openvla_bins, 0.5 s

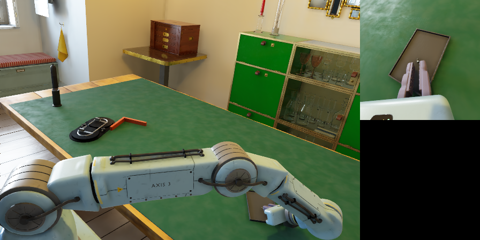R 294 282 914, -43 12 89, 89 -12 44, 11. Base. Camera 640, 8 -91 -42

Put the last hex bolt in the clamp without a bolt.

122 130 137 126 154 140 40 128 128 128
